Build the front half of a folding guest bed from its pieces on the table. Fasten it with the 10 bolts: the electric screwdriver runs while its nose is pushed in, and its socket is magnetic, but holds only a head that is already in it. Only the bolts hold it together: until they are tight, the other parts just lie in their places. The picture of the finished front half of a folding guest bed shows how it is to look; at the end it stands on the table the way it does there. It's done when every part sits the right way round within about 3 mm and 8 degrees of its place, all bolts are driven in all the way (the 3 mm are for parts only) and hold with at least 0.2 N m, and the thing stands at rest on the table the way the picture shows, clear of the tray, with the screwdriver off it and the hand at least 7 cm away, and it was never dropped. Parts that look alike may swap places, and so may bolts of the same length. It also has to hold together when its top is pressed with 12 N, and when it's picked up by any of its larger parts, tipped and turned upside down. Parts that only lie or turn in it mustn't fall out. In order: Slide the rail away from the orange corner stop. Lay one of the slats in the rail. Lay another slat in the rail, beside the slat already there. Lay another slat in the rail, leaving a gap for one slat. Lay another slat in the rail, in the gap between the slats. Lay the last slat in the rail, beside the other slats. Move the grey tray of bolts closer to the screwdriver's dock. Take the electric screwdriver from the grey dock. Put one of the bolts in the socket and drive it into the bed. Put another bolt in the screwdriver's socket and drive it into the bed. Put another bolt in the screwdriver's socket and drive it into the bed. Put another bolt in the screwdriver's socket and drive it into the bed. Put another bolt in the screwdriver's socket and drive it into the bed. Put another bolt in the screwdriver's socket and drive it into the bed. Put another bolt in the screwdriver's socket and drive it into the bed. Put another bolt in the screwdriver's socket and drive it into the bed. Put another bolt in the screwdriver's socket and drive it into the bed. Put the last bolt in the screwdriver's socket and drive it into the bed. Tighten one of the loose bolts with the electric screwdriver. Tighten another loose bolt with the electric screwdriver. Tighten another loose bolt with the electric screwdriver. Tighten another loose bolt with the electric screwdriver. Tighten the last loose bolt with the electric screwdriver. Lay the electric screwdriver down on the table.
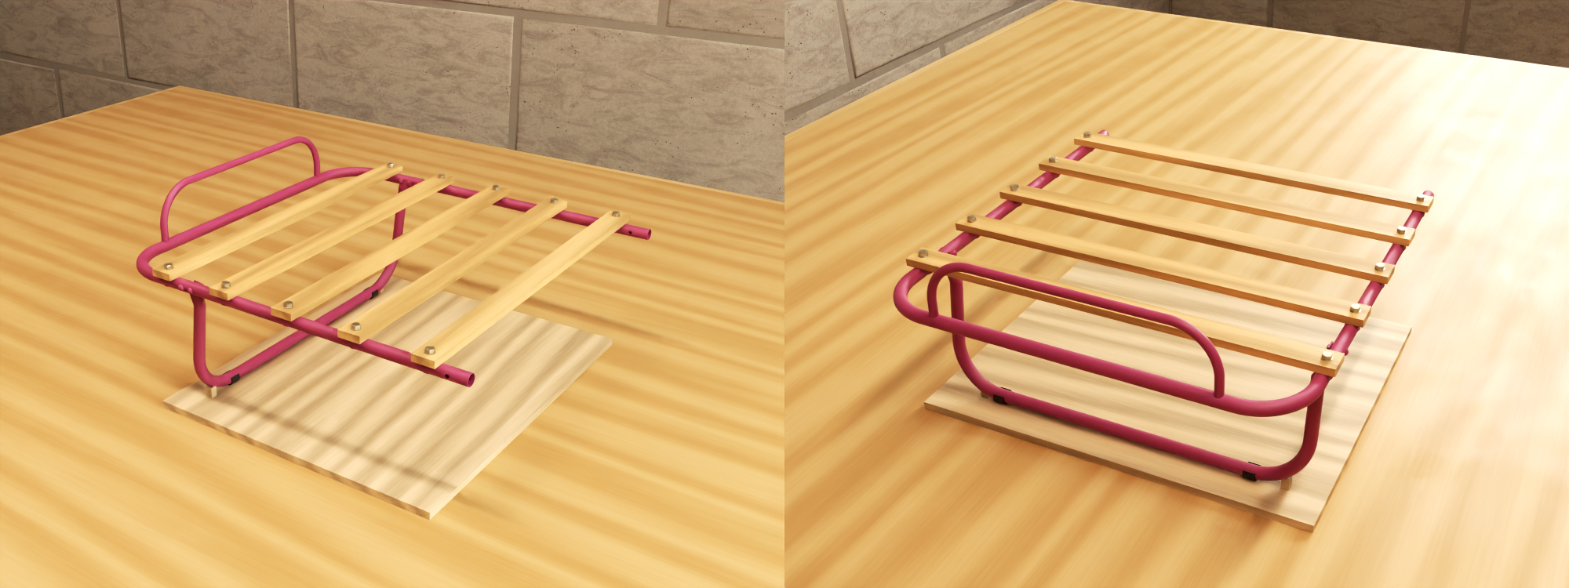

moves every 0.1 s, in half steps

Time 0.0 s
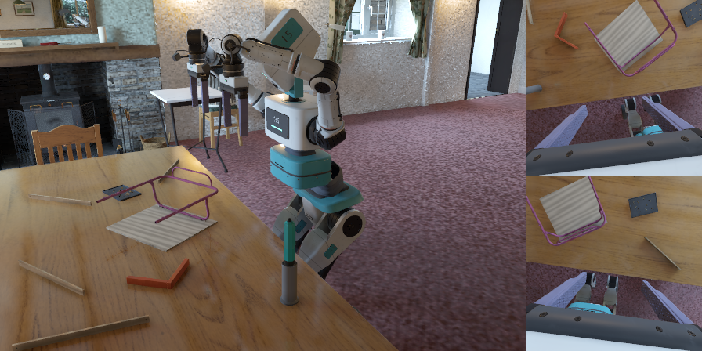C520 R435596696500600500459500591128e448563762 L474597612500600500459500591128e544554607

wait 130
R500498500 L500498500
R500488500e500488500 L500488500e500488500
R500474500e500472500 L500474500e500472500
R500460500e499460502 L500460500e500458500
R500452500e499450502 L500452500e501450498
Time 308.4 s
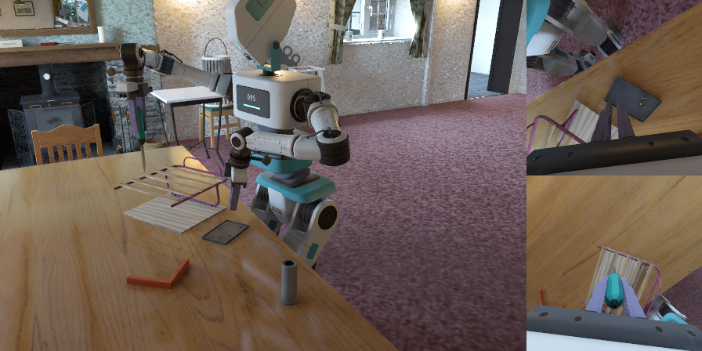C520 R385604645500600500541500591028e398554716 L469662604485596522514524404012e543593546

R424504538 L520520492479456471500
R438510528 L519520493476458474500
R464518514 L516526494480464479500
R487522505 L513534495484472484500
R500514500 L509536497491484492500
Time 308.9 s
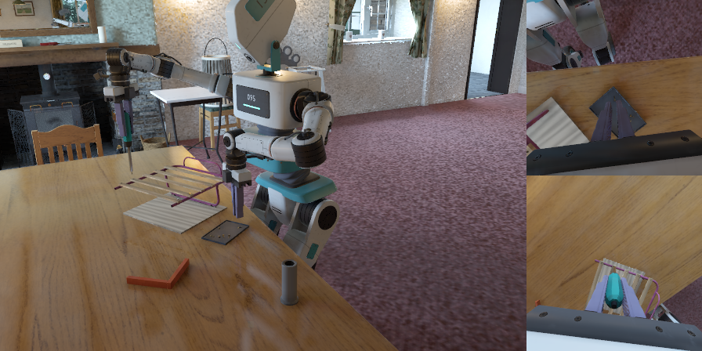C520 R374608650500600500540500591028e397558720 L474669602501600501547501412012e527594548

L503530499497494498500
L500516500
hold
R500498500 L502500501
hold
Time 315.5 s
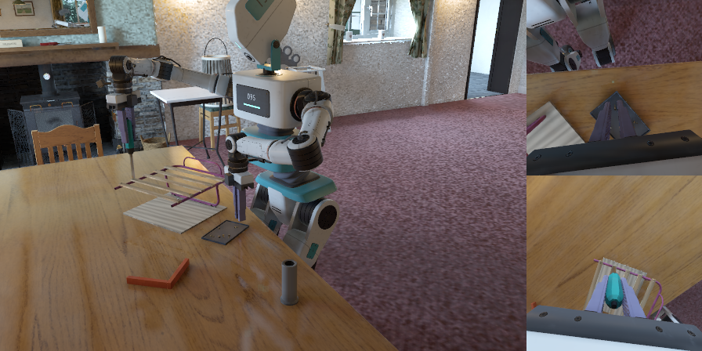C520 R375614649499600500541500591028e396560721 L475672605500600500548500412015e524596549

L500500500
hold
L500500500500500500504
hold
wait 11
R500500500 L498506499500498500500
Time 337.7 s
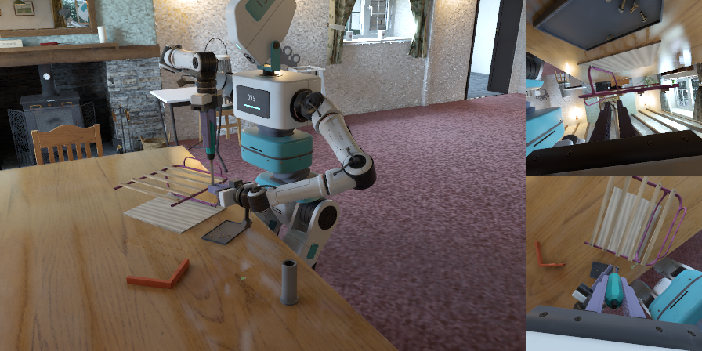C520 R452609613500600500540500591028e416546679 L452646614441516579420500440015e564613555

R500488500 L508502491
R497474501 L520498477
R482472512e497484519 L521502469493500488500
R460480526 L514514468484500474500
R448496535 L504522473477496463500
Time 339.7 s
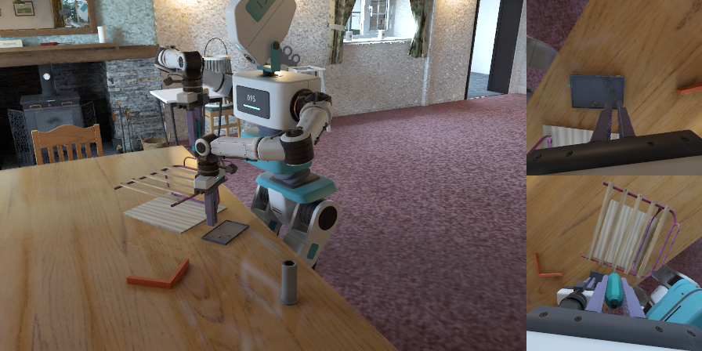C520 R440609621500600500540500591028e409547689 L453669588500600501467501406013e518593550

L503526499
L502510501499500502500
hold
hold
L500500500
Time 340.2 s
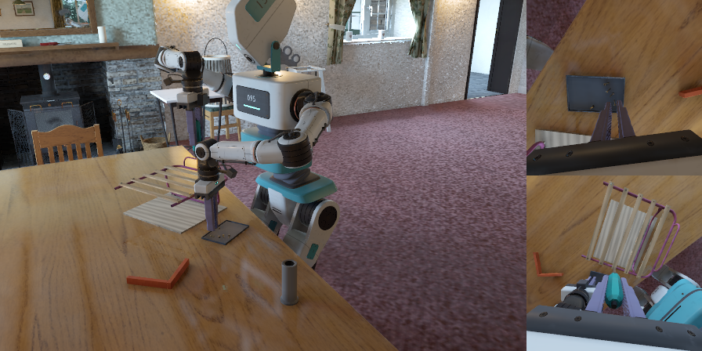C520 R440609621500600500540500591028e409547689 L453672588500600499467500405013e517594550

hold
hold
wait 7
R500500500
R503504499
R507510497
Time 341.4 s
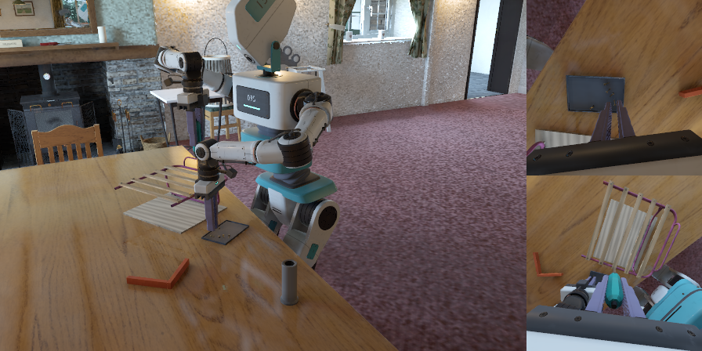C520 R440610621500600500540500591028e409547689 L453672588500600500467500406013e517594550

R506510499
R502508501
R500504500
R498502499
R500502500
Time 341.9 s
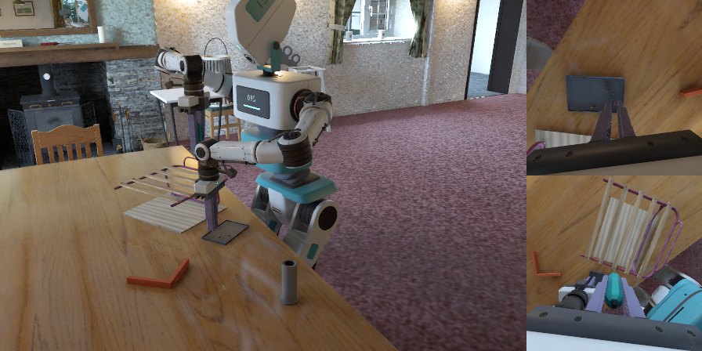C520 R441612620500600500540500591028e409548688 L453672588500600500467500406013e517594550

R500502500
R500502500
R500504500
hold
hold
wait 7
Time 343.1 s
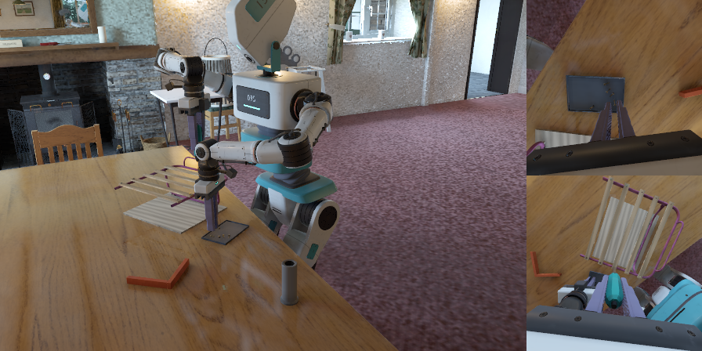C520 R441613621500600500540500591028e408549688 L453672588500600500467500406013e517594550

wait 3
R500502500 L497506501
R500508500 L493520500
R498508499 L492528502500498500500
R495504497 L493526503
R498504496 L496520502
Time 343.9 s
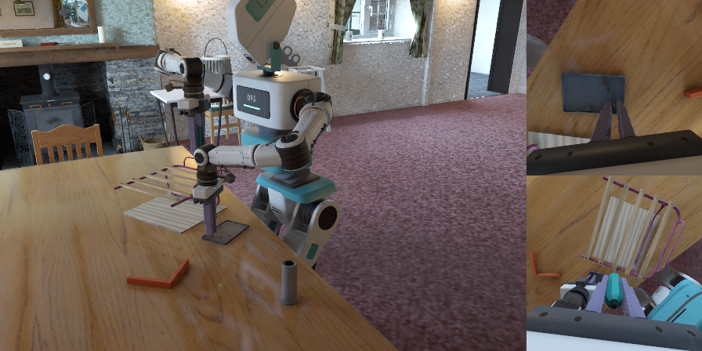C520 R441614620500600500540499591028e408549688 L452677588500600500468500405013e516597551

R505504496 L497516501
R510504500 L498512499500500500488
R507504507
R500504507
R492504502
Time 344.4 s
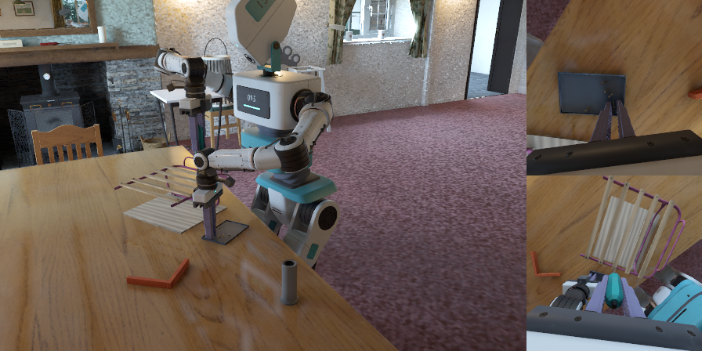C520 R441614621500600499540501591028e408549689 L451680588500600500468500405013e515598552

R492504497
R501504496
R505502496 L498500503
R506502502 L495500511
R504502505 L494500513500500500514
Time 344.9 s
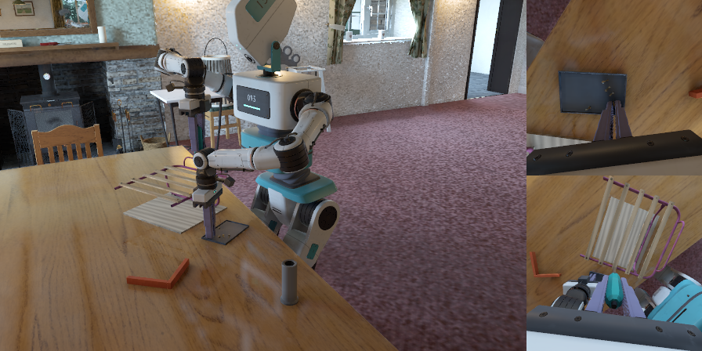C520 R441614620499600501540500591028e409549688 L451680589500600500468500405006e515598552

R498502503 L496500507500500500506
R496502499
R499502494
R503502495e505492496
R506502499
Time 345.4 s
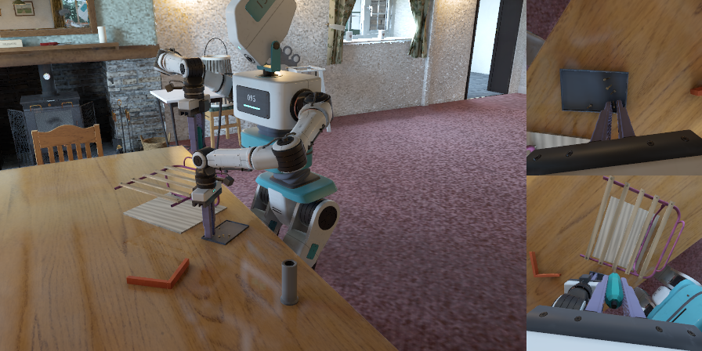C520 R441614620500600501541499591028e409549687 L450680590501600500468500405012e514598553

R506502502 L500494500
R502500501 L501482498
L506474495
R500500500 L518472491500500500503
L523476491
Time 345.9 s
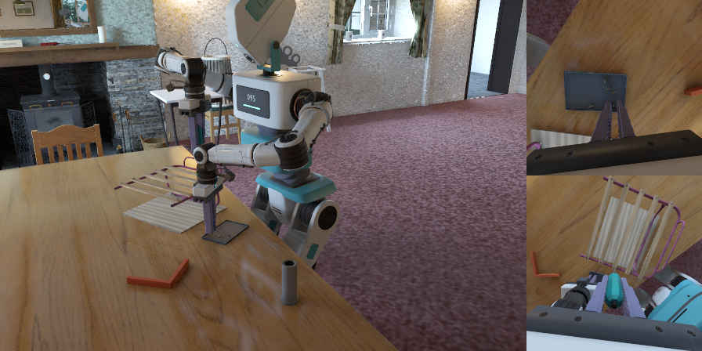C520 R441614620499600500540500591028e409548688 L452675589500600500468500405012e516596551

L519482493
L512490496
L506496499500500500495
L501500498
hold
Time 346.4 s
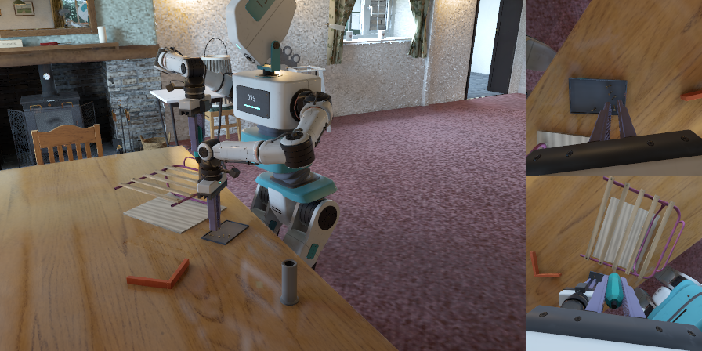C520 R441614620499600500540500591028e409548688 L455672588500600500468500405015e519595550

L500500500500500500504
hold
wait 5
R500502500
R500506500
R500512500
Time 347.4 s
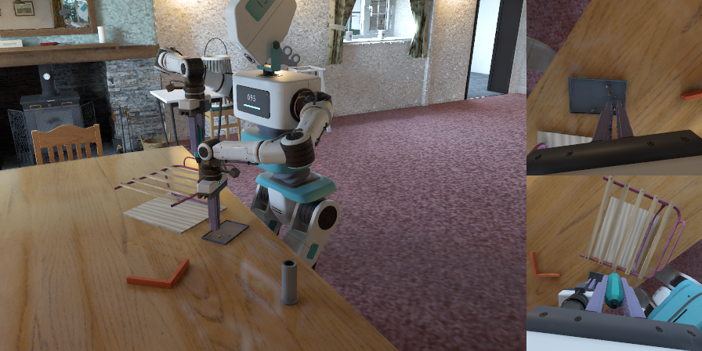C520 R441614620499600500540500591028e409548688 L455672588500600500468500405009e519594550

hold
hold
hold
hold
hold
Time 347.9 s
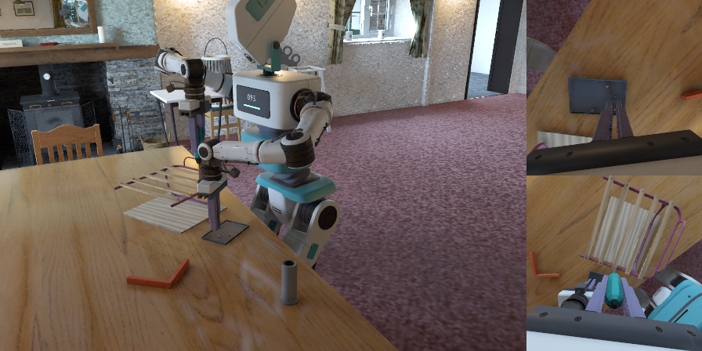C520 R441615620499600500540500591028e409549688 L455672588500600500468500405009e519595550

hold
hold
hold
R500508500
hold
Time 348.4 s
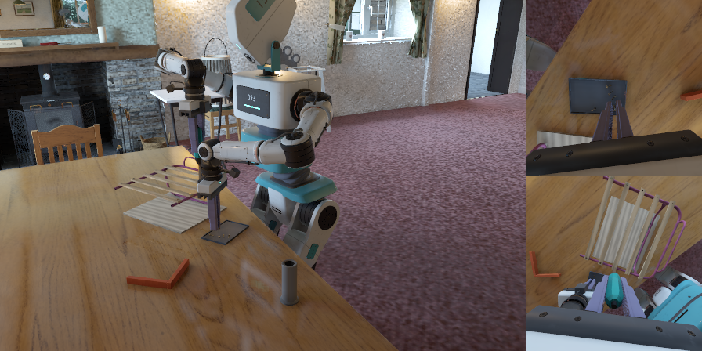C520 R441615620499600500540500591028e409549688 L455672588500600500468500405009e519595550

R500502500
R497496501
hold
R500500500
hold
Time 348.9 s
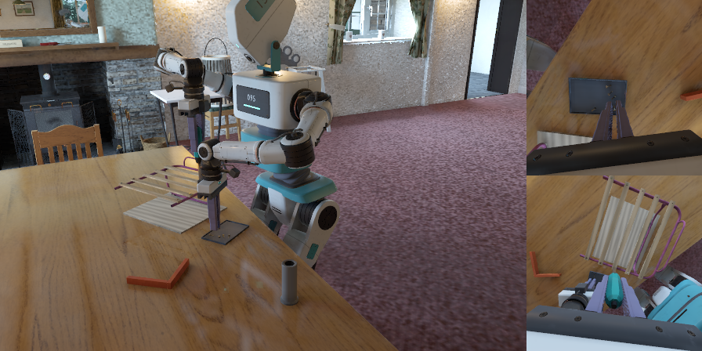C520 R441614620500600500540500591028e408549688 L455672588500600500468500405009e519595550

R500500500
hold
hold
hold
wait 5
L496510502
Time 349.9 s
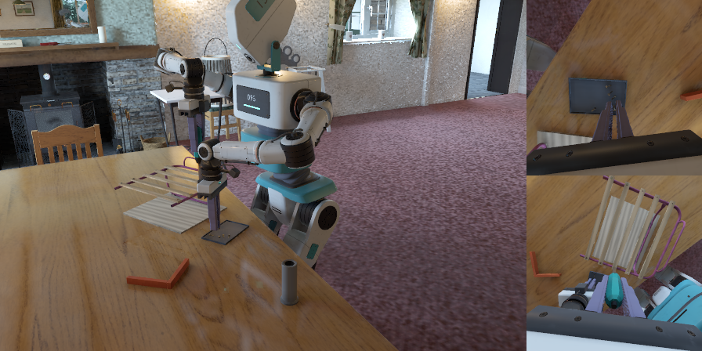C520 R441614620500600500540500591028e408549688 L455672588500600500468500405009e519594550

L492522504
L494528505500498500500
L497526505
L498522503
L499516502e496500502
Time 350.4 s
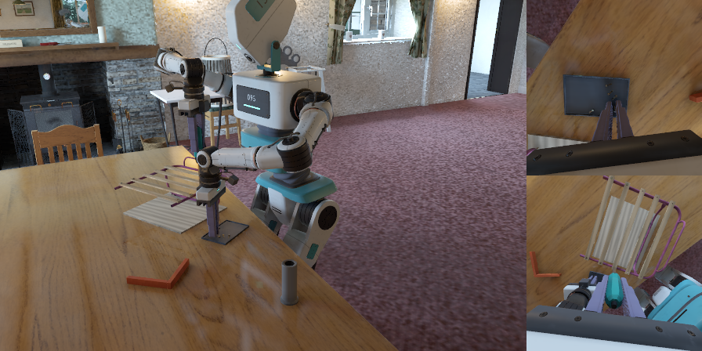C520 R441614620500600500540500591028e408549688 L454679589500600500469500405009e517598551

L500510500
hold
hold
L500502500500500500491
hold
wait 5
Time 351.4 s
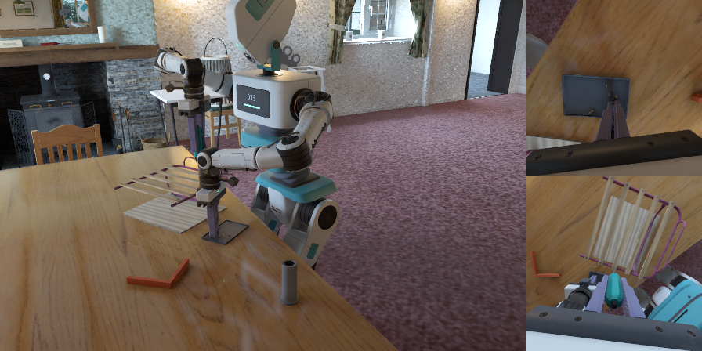C520 R441614620500600500540500591028e408548688 L454680589500600500469500405002e517597551

hold
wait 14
L501500498
L501486498
L500468500502500501500
R500498500500496500500 L499454509510506507500
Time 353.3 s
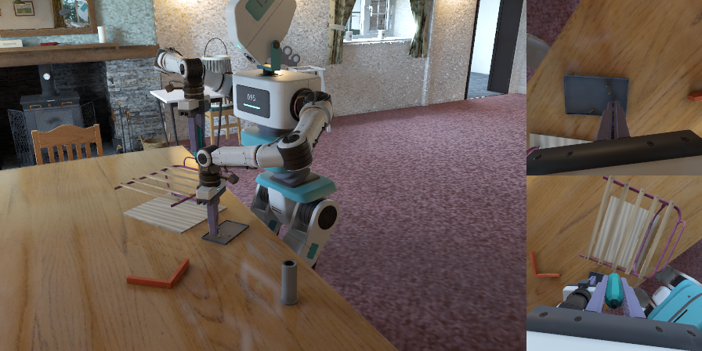C520 R441614620500600500540500591028e408548688 L454677589500600500469500405002e518596551

R500494500500490500500 L499452516522512515500
R501488498 L498462525530516523500
R503478499 L496472531533520530500
R503456499 L496474534535520534500
R503438499 L495472533535518534500
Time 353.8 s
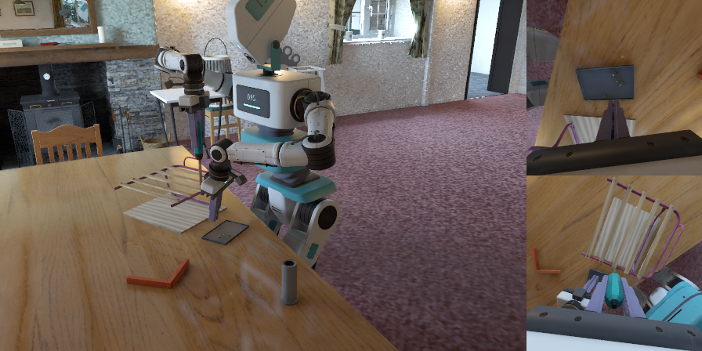C520 R441609620500600500536500593028e409547688 L453666596480594528452515413002e536596547

R522446489499502502500 L496472531534518535500
R541466472499504502500 L496474531533518537500
R547484469500506500500 L497472529532516539500
R538494475500506500500 L498470528531516540500
R521504487 L497470529528514541500
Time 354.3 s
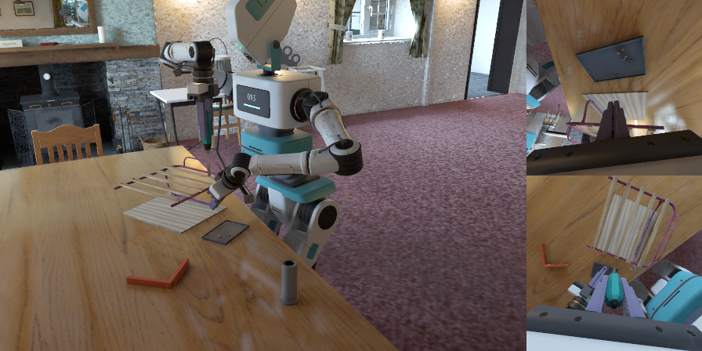C520 R450601614499600500540500592028e416542681 L452658605457569559433519429002e554600549

R507514497 L497470529527512542500
L498468528529512543500
L499468526529510543500
R500498500 L501470523524508540500
L501472520521506536500
